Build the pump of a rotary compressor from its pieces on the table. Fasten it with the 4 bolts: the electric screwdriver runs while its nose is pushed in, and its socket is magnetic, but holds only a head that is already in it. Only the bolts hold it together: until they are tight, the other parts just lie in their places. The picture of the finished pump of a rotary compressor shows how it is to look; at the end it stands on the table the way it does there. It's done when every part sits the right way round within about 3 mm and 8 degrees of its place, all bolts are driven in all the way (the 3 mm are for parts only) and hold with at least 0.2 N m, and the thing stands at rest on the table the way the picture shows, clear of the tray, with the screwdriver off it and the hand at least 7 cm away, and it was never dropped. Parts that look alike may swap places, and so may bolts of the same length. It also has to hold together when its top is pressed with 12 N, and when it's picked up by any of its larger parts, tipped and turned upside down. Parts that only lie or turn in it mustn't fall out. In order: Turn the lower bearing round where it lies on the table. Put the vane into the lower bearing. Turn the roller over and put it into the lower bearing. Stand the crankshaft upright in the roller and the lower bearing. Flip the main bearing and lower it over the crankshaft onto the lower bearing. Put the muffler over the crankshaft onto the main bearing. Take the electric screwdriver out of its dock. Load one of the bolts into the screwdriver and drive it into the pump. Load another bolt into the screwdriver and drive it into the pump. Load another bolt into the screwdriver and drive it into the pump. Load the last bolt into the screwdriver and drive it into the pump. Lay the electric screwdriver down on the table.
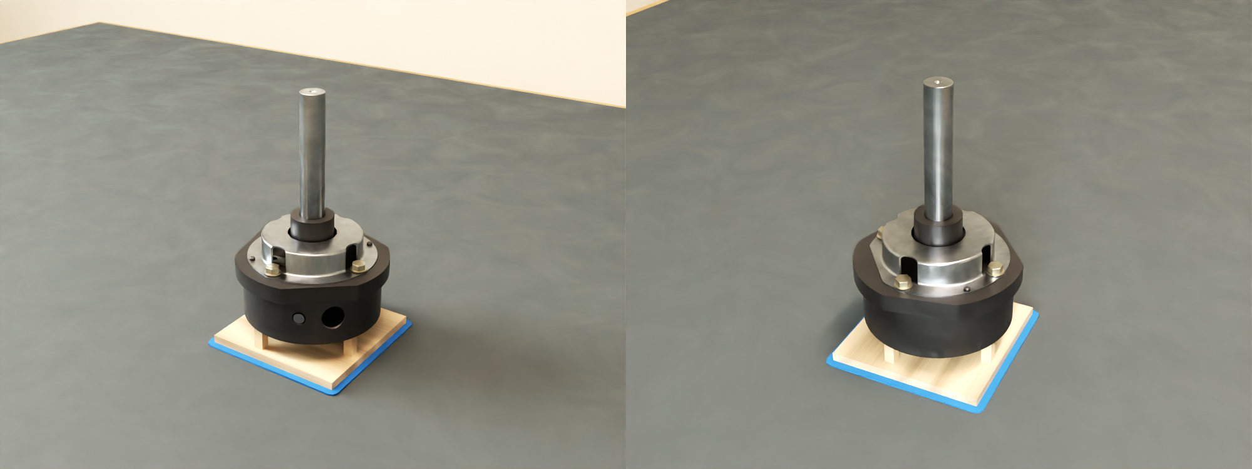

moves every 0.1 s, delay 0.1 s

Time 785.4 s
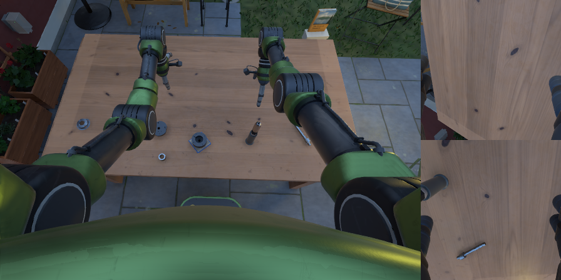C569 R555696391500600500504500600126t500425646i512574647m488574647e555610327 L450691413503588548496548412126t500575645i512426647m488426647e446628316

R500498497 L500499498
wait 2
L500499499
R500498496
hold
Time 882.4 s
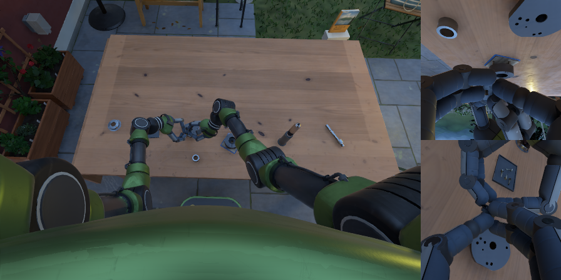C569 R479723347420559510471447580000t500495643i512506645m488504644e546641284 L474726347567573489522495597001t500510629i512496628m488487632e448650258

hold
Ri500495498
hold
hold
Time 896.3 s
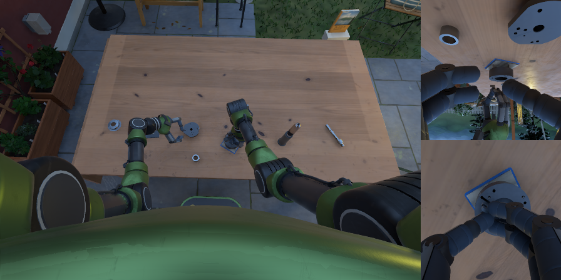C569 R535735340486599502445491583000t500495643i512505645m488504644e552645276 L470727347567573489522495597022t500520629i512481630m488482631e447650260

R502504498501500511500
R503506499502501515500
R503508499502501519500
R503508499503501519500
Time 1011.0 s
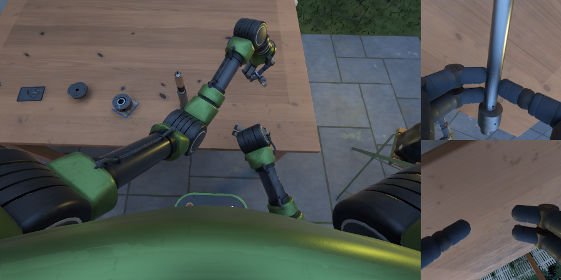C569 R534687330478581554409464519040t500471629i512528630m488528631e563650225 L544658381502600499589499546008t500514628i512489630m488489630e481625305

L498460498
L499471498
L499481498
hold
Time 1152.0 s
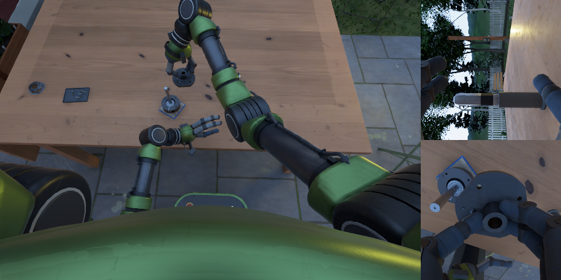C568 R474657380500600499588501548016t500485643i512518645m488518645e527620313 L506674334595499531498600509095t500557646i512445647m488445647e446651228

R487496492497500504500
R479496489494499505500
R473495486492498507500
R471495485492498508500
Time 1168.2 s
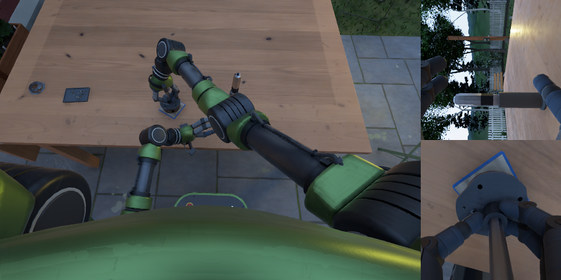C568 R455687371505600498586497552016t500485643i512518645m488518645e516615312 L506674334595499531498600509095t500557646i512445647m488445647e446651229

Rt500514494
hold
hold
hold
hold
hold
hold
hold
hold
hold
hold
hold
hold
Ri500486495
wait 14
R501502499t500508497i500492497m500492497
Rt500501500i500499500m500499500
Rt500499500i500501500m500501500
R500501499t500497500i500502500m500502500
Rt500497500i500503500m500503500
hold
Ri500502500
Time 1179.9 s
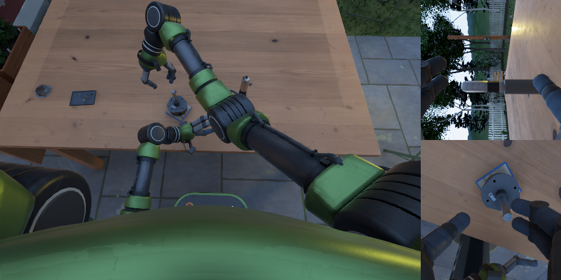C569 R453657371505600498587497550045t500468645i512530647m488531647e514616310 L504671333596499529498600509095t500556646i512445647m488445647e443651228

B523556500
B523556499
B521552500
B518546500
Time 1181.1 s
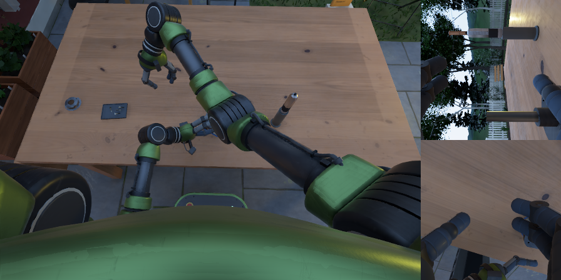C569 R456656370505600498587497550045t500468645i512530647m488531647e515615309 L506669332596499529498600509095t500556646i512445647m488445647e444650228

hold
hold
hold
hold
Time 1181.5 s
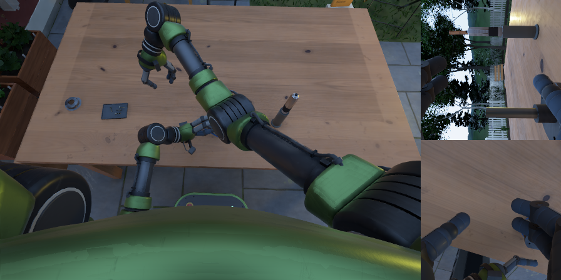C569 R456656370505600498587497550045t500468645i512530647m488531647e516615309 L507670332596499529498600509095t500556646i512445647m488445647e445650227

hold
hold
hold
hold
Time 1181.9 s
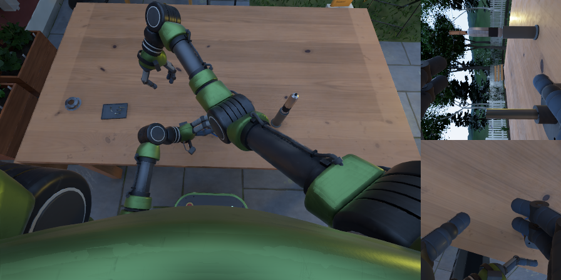C569 R456656370505600498587497550045t500468645i512530647m488531647e516615309 L506670332596499529498600509095t500556646i512445647m488445647e444650228

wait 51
R504500500 L499499501499498499500
R508501501501502500500 L496499503498496498500
R517503503501504500500 L491499508495491495500
R526505505501505501500 L485499514492487491500
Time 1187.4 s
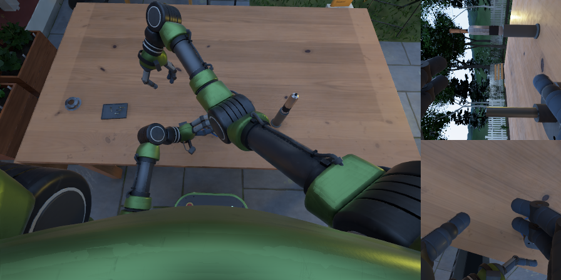C569 R457656370505600498587497549045t500468645i512530647m488531647e517616309 L506669333595498532500600507095t500556646i512445647m488445647e445650227

R538507507502507501500 L477499520488481487500
R547508509503509501500 L471499526486476484500i500501500
R555510510503511501500 L465499531484472482500m500501500
R559510510503512501500 L462500533483470480500t500498500m500502500
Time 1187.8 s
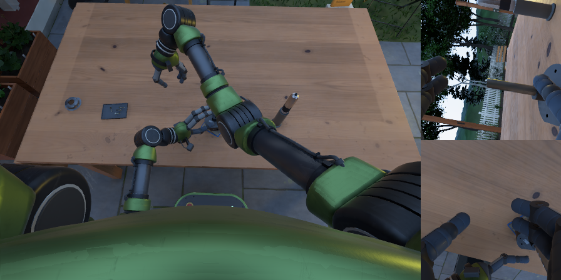C569 R470659373504600500591497541045t500468645i512530647m488531647e526624306 L498669340584491553514599495095t500556646i512445647m488445647e447649225

R561511509503513502500 L460502534482469479500t500496500i500503500
R562511509504513502500 L459503534482469479500t500491501i500507501m500506501
R562511508504513501500 L458504535482470478500t500485500i500512500m500511500
R562510508504513501500 L457505536482470478500t500485500i500512500m500512500
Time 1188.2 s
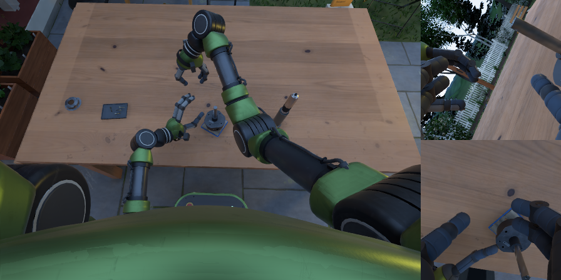C569 R487662376502600503596497529045t500468645i512530647m488531647e534630303 L485670351562487578538591485088t500553646i512448647m488447647e448649225

R562510507504513501500 L456506536482470478500t500504499i500497499m500498499
R563510507504513501500 L455508535482470477500t500506500i500497500m500498500
R562509506504513501500 L453508534483470477500t500509500i500494500m500494500
R559508504504512501500 L451508532483470476500t500503500i500499500m500499500
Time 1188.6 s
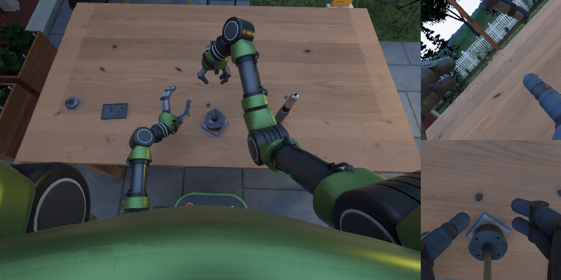C569 R508666379501600507599498514045t500468645i512530647m488531647e545636298 L470672364529494596565574485078t500547646i512453647m488452647e448650228

R551506503504511501500 L448507529484470476500i500499500
R543505502503509501500 L445508526484471475500t500499500i500501500m500501500
R532504501503507500500 L441507522485471475500t500497500i500503500m500502500
R522503500 L438508519485472475500t500492500i500507500m500506500
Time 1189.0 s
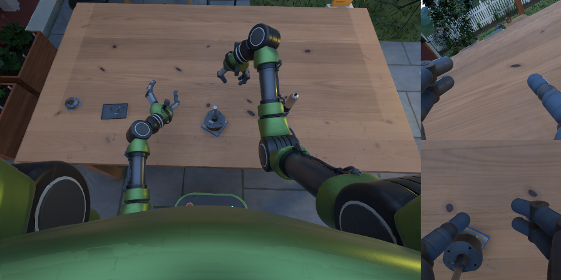C569 R527669381500599512600500500045t500468645i512530647m488531647e553640293 L449676376492513599588548501081t500550646i512452647m488451647e448652236

R512501500 L436508515485472476500t500485499i500512500m500511500
R506500500500501500500 L435507512486473476500t500482498i500514499m500514499
R502500499500501500500 L434507508486473476500t500504500i500497500m500498500
L433506506487474476500t500505500i500497500m500499500
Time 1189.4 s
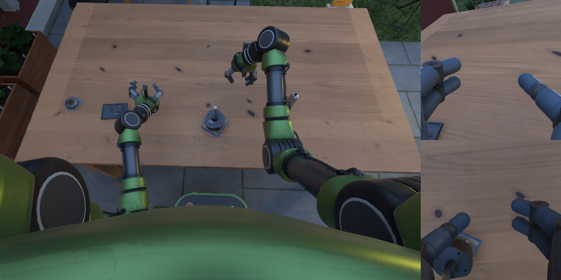C569 R532669382501599513600499497045t500468645i512530647m488531647e554641292 L430679381471532590594526520058t500536645i512462646m488461647e448652242

L433506504487474476500t500511500i500492500m500493500
L433507502488474477500t500503500i500499500m500499500
L433507500487474477500t500502500i500498500m500498500
L432507498487474477500
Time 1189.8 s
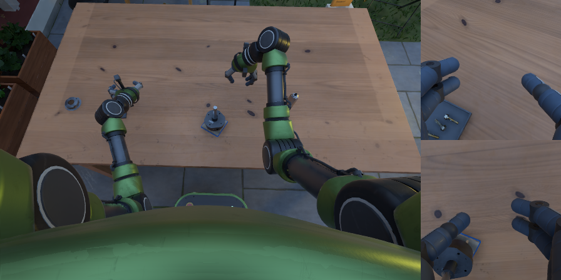C569 R532670381501599513600499497045t500468645i512530647m488531647e554641292 L407681382459555573589505546069t500544645i512458646m488458647e445653253

L432506497487473476500
L432506496487473476500
L432505495487472476500
L433505494487472476500
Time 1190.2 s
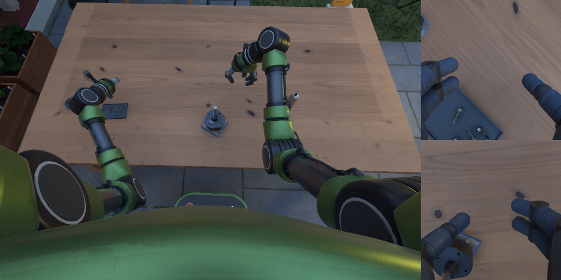C569 R532670381501599513600499497045t500468645i512530647m488531647e554641291 L385685382459576550571492570070t500544645i512457647m488457647e437651266

L435505493487471475500
L436505492487471475500
L440505492487471475500
L446505492487471476500
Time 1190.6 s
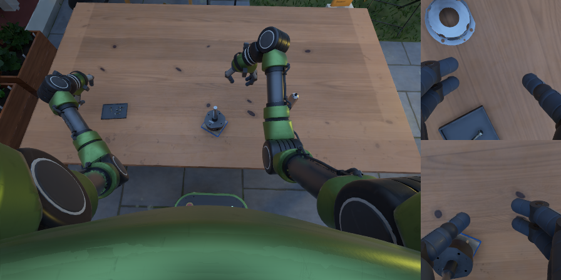C569 R532670381501599513600499497045t500468645i512530647m488531647e554641291 L360688379474594523536488592070t500544645i512457647m488457647e419642284

L455504492488474479500
L465502492490478482500
L476500493493483487500
L485499494495488491500
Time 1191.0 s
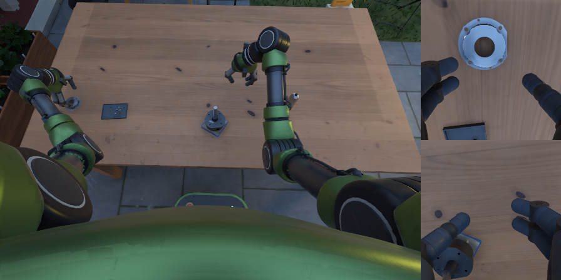C569 R532670381501599513600499497045t500468645i512530647m488531647e555641291 L345690377494600504506496600070t500544645i512457647m488457647e405631293

hold
L497498498499497498500
hold
hold
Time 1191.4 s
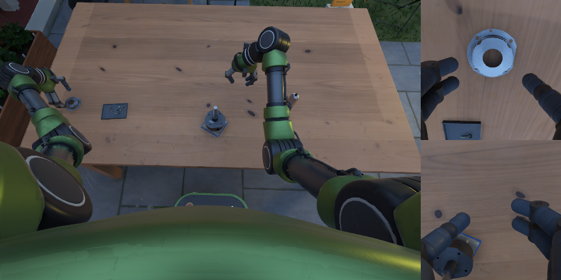C569 R532669381501599513600499497045t500468645i512530647m488531647e555641291 L342690376500600501498499600070t500544645i512457647m488457647e403628295

L501499499500500500500
hold
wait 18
L500501499
L500505499
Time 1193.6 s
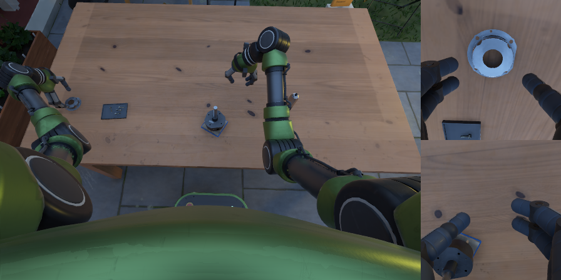C569 R532669381501599513600499497045t500468645i512530647m488531647e555641291 L342690376500600501498499600070t500544645i512457647m488457647e403628295

L498511500
L497518501499499501500
L497521501
L498522500
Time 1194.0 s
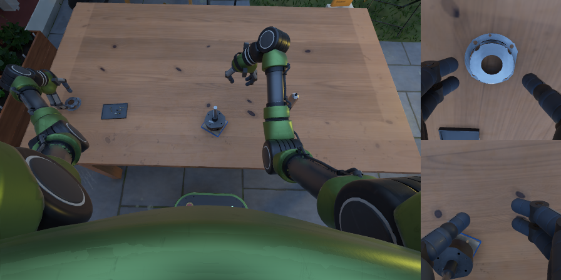C569 R532669381501599513600499497045t500468645i512530647m488531647e555641291 L341695376500600500497500600070t500544645i512457647m488457647e401626297

L499518499
L500512499
L501507499
hold
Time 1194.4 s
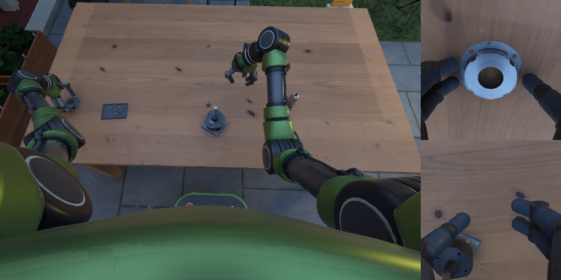C569 R532669381501599513600499497045t500468645i512530647m488531647e555641291 L340701376500600500497500600070t500544645i512457647m488457647e400624298

hold
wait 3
Lt500497500i500504500m500504500
Lt500496500i500503500m500503500
Lt500492500i500505500m500506500
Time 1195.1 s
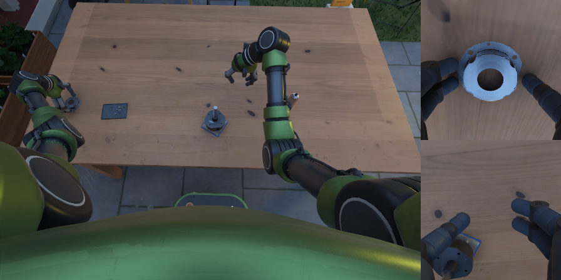C569 R532670381501599513600499497045t500468645i512530647m488531647e555641291 L340701376500600499497501600067t500542645i512459647m488458647e400624298

Lt500490499i500507499m500508499
Lt500491499i500507499m500509499
Lt500492499i500508499m500509499
Lt500496500i500505500m500505500
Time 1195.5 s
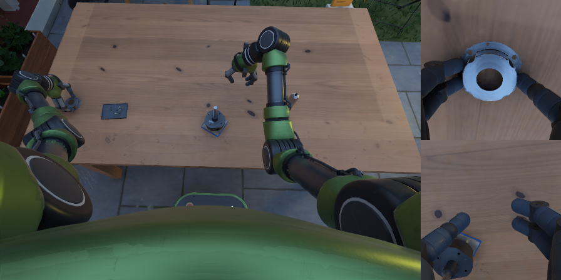C569 R532670381501599513600499497045t500468645i512530647m488531647e555641291 L340701376500600499497501600056t500535645i512462646m488462646e400624298

Lt500498500i500504500m500504500
Lt500501501i500500501m500500501
Lt500497500i500502500m500502500
Lt500492499i500505500m500505500
Lt500490498i500507499m500507499
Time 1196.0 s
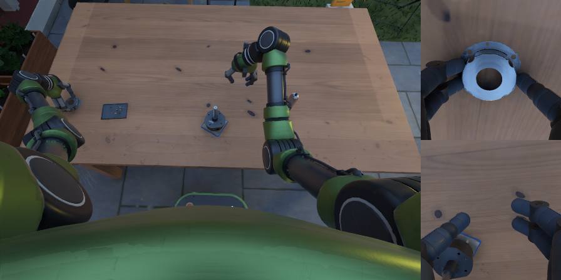C569 R532669381501599513600499497045t500468645i512530647m488531647e554641291 L340701376499600499497501600055t500535645i512464646m488464646e400624298

hold
Lt500491498i500508499m500507499
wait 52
R502499499
R505499500500501500500 L501497499
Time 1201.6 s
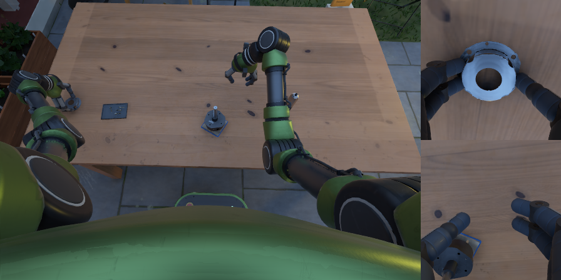C569 R532669381501599513600499497045t500468645i512530647m488531647e554641291 L340701376499600499497501600053t500534645i512464646m488464646e400624298

R509500501 L501494499
R515500502500503500500 L502490499500502501500
R520500502500504500500 L503486499500505503500t500492499
R523499502501505500500 L507484499500510506500
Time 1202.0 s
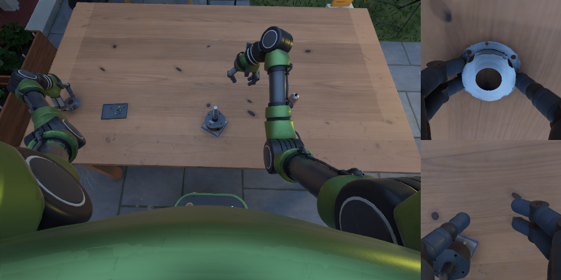C569 R534670383502599513600499494045t500468645i512530647m488531647e554641293 L338699377498600499498501600053t500534645i512464646m488464646e399625298

R523499502501505500500 L511484499499515509500
R520499501500504500500 L515486500498522512500
R516499501500503500500 L519490501498528515500
R510499501500502500500 L523492501498532518500
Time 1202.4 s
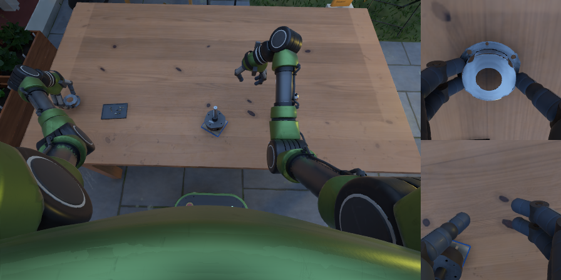C569 R543669383502599513599499489045t500468645i512530647m488531647e558641291 L345694376485599500521503598053t500534645i512465646m488464646e406631295

L526494501498535519500
L529494500497536520500
L531495500497536520500
L533495500497536520500
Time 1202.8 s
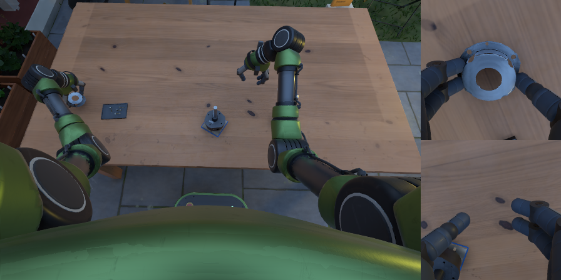C569 R542670384502599513599499488045t500468645i512530647m488531647e556641293 L351693377464593508556515581053t500534645i512465646m488464646e414638290

L534496499498536520500
L534496499498536520500
L535496499498536520500
L536495499497537520500
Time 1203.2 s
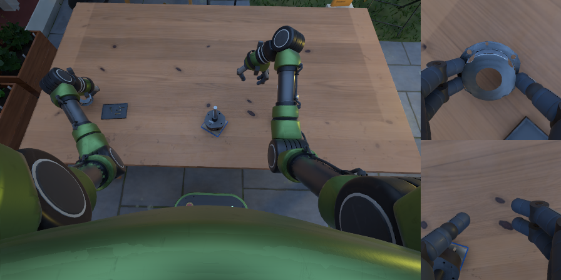C569 R544669383502599513599499488045t500468645i512530647m488531647e558641291 L362692377451584522577531556053t500534645i512465646m488464646e423643284

L538495499497537520500
L539494499497537520500
L539494498498536520500
L538494498498536520500
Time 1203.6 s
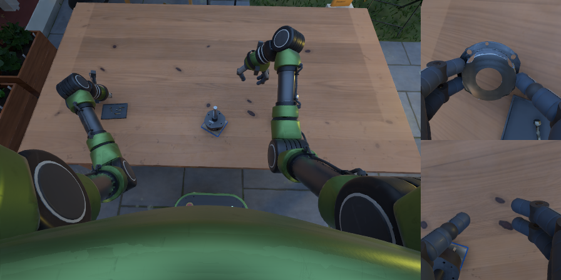C569 R544669383502599513599499488045t500468645i512530647m488531647e558641292 L375690377446573542584551519053t500534645i512465646m488464646e431647276

L539494498498536519500
L539494498497536520500
L540493498497536520500
L540492498497537520500
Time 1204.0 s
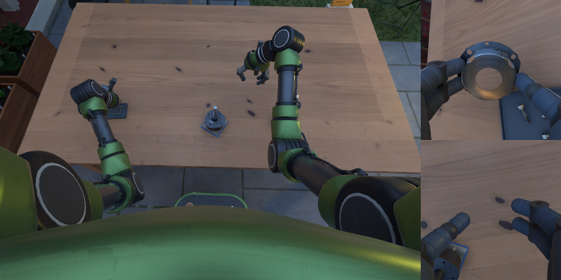C569 R544669383502599513599499488045t500468645i512530647m488531647e558641292 L389688377454561564567572480053t500534645i512465646m488464646e439651267

L540491498498537520500
L541491498497537519500
L541491498497536519500
L541490498497536520500
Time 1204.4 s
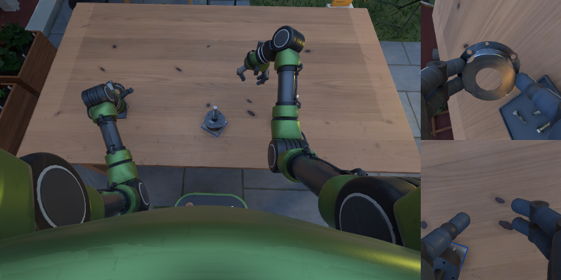C569 R544669383502599513599499488045t500468645i512530647m488531647e558641292 L403685377472554579535583456053t500534645i512465646m488464646e442652261

L541491498498536520500
L541490497498537520500
L541489497497537520500
L541489497497537520500
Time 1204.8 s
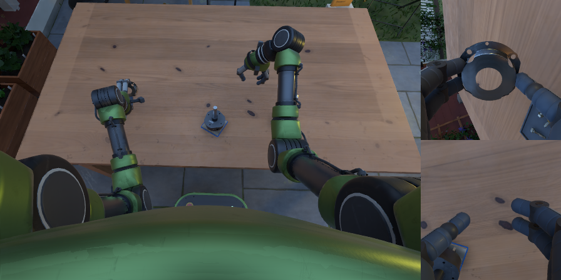C569 R544669383502599513599499488045t500468645i512530647m488531647e558641292 L417682377495553585493585447052t500534645i512465646m488464646e445652257

L541489497497536520500
L541489497497536519500
L541489497497537519500
L541488497497537519500
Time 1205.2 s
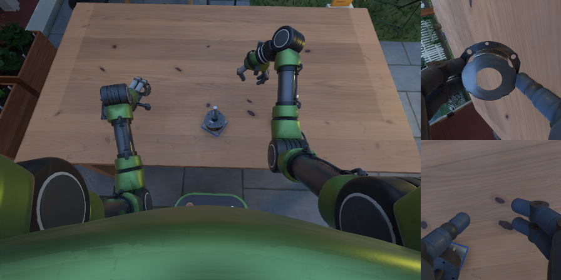C569 R544669383502599513599499488045t500468645i512530647m488531647e558641292 L431678376518557580453577456052t500534645i512465646m488464646e445652256

L541488497498537520500
L541488497498537520500
L542488497498536520500
L542488497497536520500
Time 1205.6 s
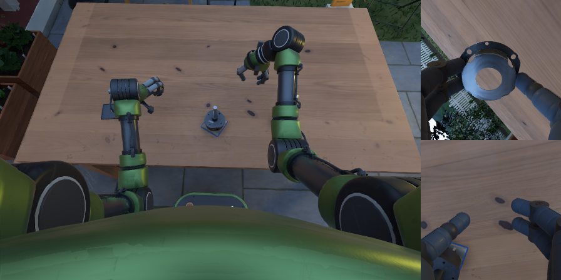C569 R544669383502599513599499488045t500468645i512530647m488531647e558641292 L445675375535565567423561481052t500534645i512465646m488464646e446652259

L542488496497536520500
L543487496497537520500
L543487496497537519500
L543487496497537519500
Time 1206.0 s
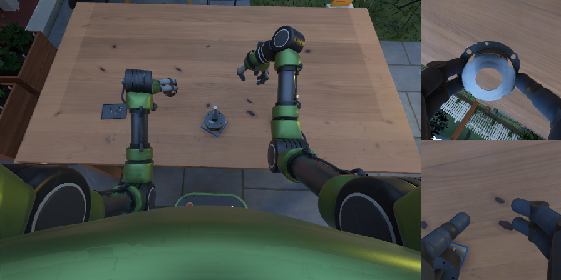C569 R544669383502599513599499488045t500468645i512530647m488531647e558641292 L460671374543577547410541516052t500534645i512465646m488464646e448652264

L540488496497534519500
L528491497498524514500
L515494498499513507500
hold
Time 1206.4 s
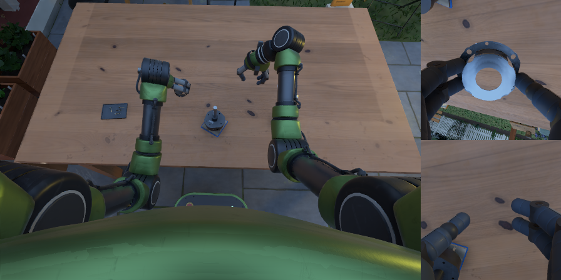C569 R544670383502599513599499488045t500468645i512530647m488531647e558641292 L471668373541586532413526543052t500534645i512465646m488464646e450651269

hold
L500499499
hold
L506497499500505502500
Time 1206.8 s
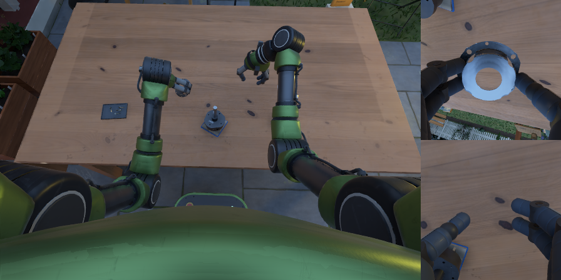C569 R544669383502599513599499488045t500468645i512530647m488531647e558641292 L471668373541585531414526544052t500534645i512465646m488464646e450650269

R500500498 L519493498499517508500
L532489497499527514500
L539488495498534518500
R500499499 L542487494497536520500
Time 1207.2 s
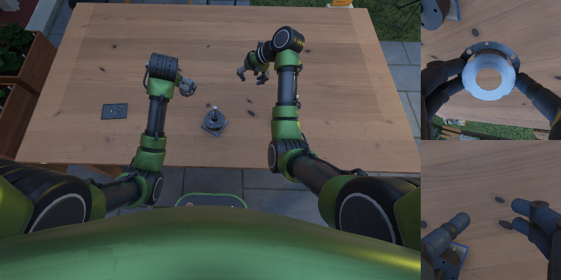C569 R544670383502599513599499488045t500468645i512530647m488531647e558641291 L478666372538590522422518560052t500534645i512465646m488464646e452650272

L542487494497536520500
L542487494497536520500
L541487493498535519500
L538488493498533518500
